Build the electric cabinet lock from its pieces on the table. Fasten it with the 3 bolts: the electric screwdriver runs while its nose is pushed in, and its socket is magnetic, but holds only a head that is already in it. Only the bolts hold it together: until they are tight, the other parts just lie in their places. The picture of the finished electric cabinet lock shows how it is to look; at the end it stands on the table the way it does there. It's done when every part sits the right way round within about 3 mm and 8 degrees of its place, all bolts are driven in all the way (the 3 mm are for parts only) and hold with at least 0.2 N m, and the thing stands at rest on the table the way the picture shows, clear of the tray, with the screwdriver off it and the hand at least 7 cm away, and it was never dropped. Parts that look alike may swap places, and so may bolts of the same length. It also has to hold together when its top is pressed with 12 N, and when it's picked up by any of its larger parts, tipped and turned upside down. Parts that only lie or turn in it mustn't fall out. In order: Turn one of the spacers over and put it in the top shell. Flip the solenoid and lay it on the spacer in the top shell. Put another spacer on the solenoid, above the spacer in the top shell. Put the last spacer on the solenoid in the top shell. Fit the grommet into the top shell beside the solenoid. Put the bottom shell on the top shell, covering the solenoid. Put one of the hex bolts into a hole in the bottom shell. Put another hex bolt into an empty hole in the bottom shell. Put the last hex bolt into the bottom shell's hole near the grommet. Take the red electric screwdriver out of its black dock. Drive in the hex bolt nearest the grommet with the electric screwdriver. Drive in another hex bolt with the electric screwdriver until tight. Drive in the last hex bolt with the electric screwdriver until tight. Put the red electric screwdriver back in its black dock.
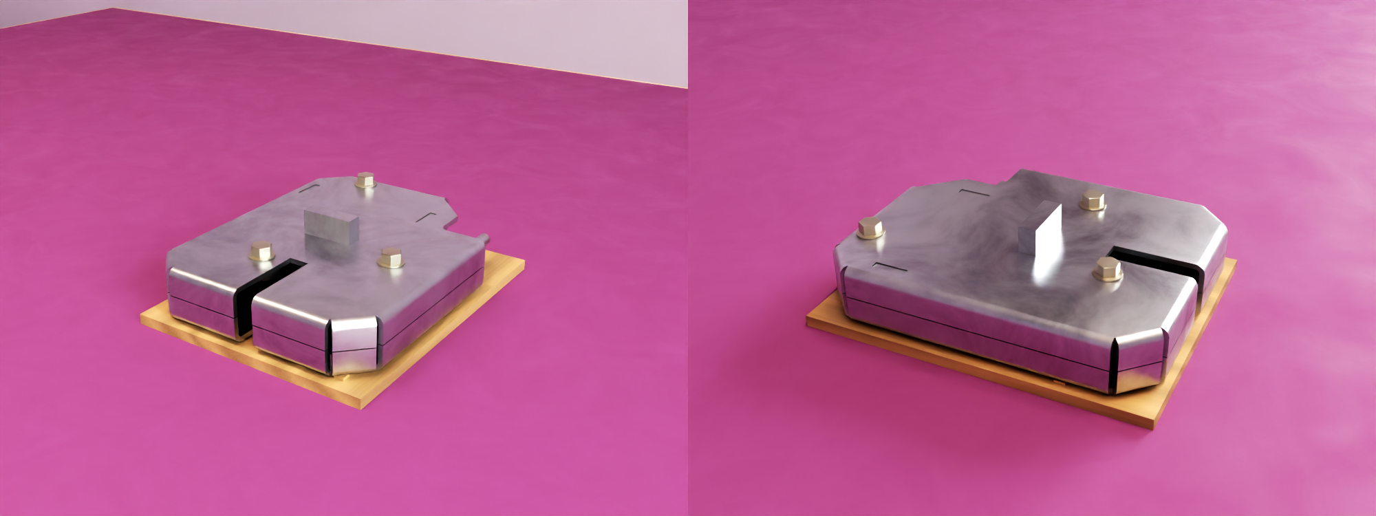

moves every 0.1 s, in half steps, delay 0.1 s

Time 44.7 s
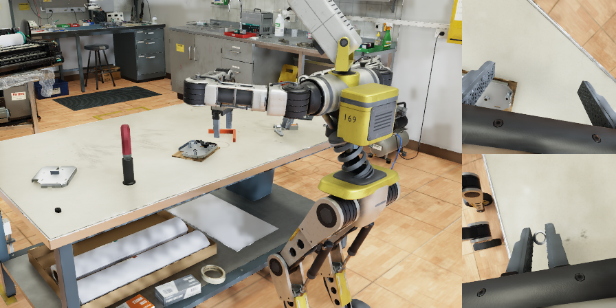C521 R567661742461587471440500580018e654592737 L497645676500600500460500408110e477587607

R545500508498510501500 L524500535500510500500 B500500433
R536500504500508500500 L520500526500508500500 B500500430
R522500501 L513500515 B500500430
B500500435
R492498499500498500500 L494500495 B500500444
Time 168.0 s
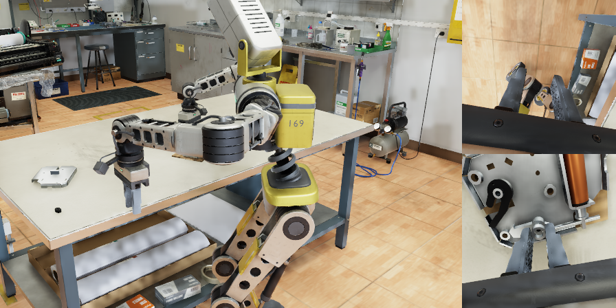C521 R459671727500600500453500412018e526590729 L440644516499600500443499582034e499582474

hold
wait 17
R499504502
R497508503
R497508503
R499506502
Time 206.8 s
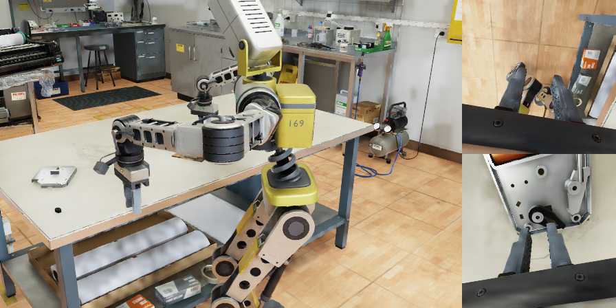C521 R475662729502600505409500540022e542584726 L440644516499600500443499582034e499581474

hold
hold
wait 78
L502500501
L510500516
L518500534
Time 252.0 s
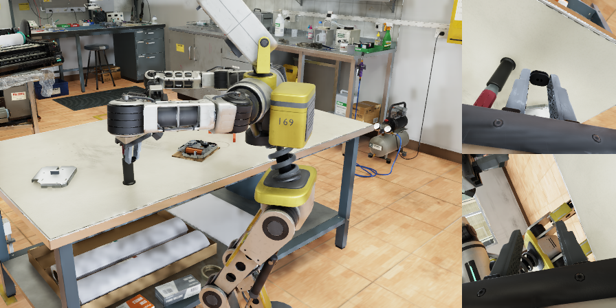C521 R434627656524546415487589544044e491602710 L424642605484594530432511427024e438579519

R477504449488508493500 L527486594499552510500
R491510453494504498500 L531486594499554510500e477490581
R502514458 L531486588501550510500
R508512464 L526486572502542508500
R507506474 L519488551502530506500
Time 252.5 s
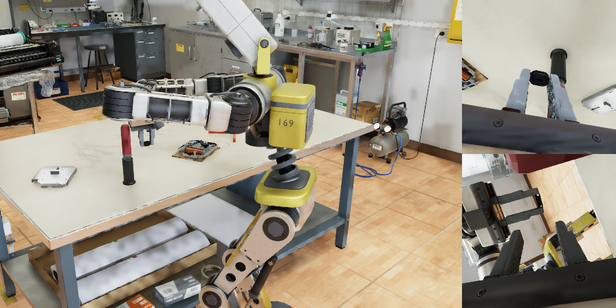C521 R430629644522538410493592538044e489607707 L431639628490593535407504464024e432578537

R505506488 L509494527502516504500
hold
hold
L500500498
hold
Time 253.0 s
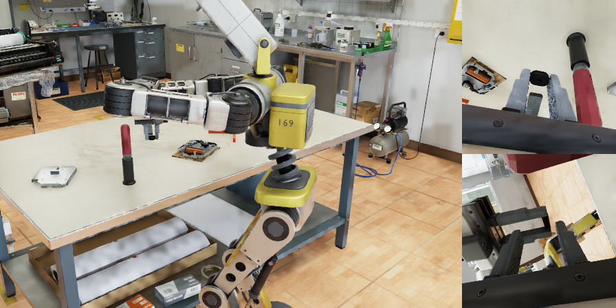C521 R431630641522539410493592538044e489608707 L434637635493592538402501478024e432578543

hold
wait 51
R500502498500500500478
R500512492500502500500
R503524484
R505528476
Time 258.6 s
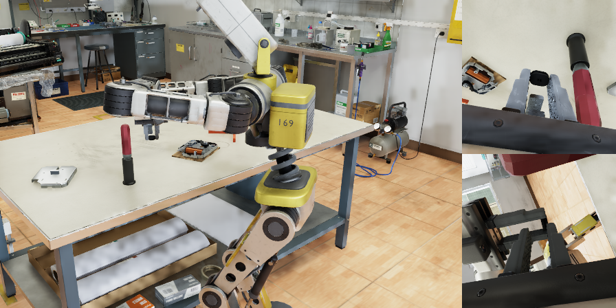C521 R431633639521539410493592538022e489609707 L434637635493592537402501478024e432578543

R508524470500502500500
R507514474
R505508482 L500500502500500500500
hold
R505504486500498500479
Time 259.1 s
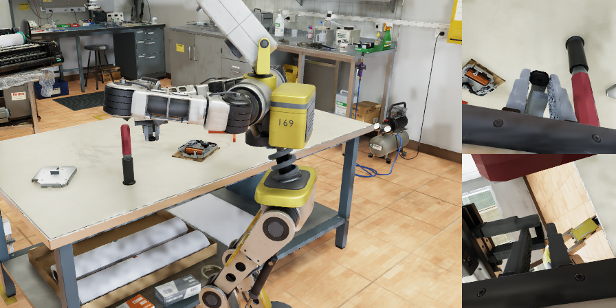C521 R432636635520539410493592538021e490611707 L434638634493593536403502477024e432578542

R505504488
hold
hold
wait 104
R502506498
R502502504502498498524
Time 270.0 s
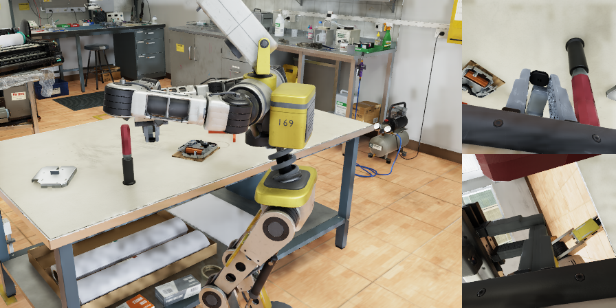C521 R432635635520538410493593537000e490611706 L434639634493593536403502477024e431578543

R501500514
R501496520
R499492520
R499494518
R499496512
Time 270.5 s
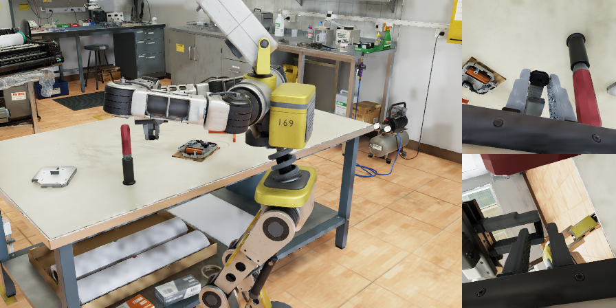C521 R432634639521538410493592538024e490610707 L434637635493593537403501478024e432578543

hold
hold
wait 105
R502504494
R505510482
R507514474e498502496
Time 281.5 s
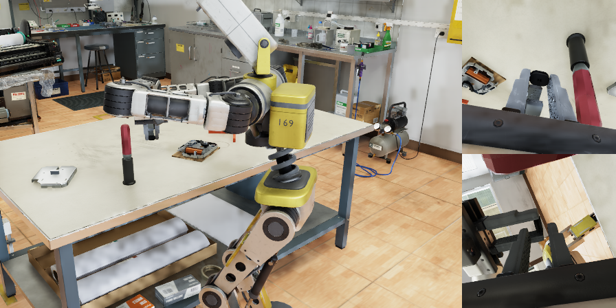C521 R433635638521538410493592538024e490611707 L434637635493593537403501478024e432578543

R508514470
R505510474
R503508484
R502504492
hold
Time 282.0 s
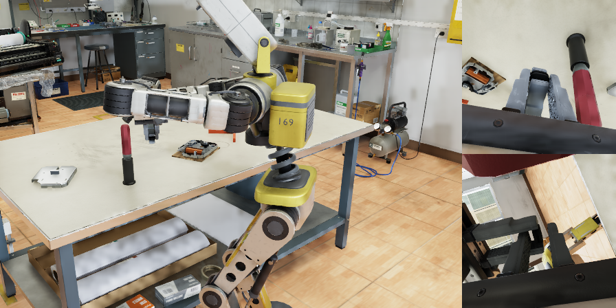C521 R434638633521538410493592538024e490612706 L434637635493593537403501478024e431578543

hold
R498500500500500500476
hold
hold
hold
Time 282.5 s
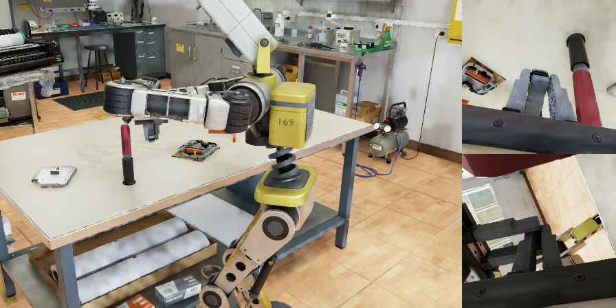C521 R434637632521538410493592538009e490612706 L434638635493593537403501478024e431578543

hold
R500502502
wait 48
L500498498500500500514
hold
hold
hold
L502494498
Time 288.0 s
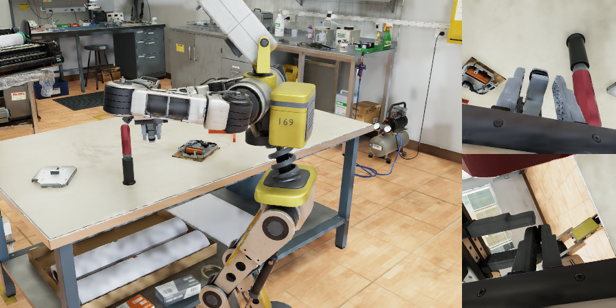C521 R434638633521538410493592538009e490612706 L434637634493593537403501478038e431578543

L503474490
L505454482
L505444478
L503446480
L501468488
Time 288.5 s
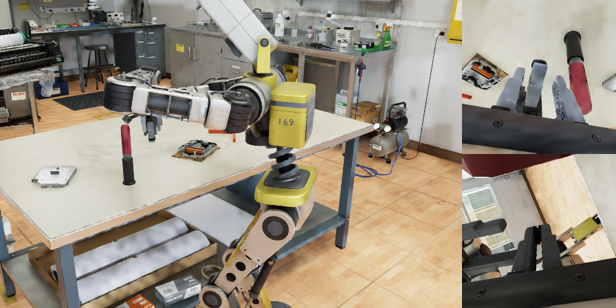C521 R434638633521538410493592538009e490612706 L435627631493592537403501478038e433574539

hold
hold
hold
hold
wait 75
R505508512508502498500 L497506488496500500500
